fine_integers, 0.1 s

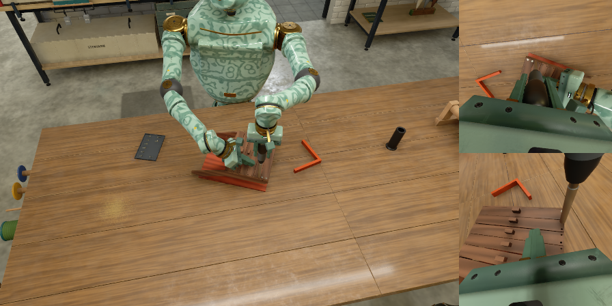R 597 127 91, -13 76 -64, 98 17 1, 0. L 649 162 217, 0 0 -100, -4 -100 0, 34. Base. Camera 1370 120 1068, -64 -6 -77, -10 99 0
59664,12696,9133,-15241,-18223,-7217,0,64926,16165,21691,31362,-608,79,3399,0,0,0

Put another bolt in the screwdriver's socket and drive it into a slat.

59776,12706,9019,-15257,-18234,-7204,329,64977,16216,21082,31374,-613,-25,0,-3,-6,-5
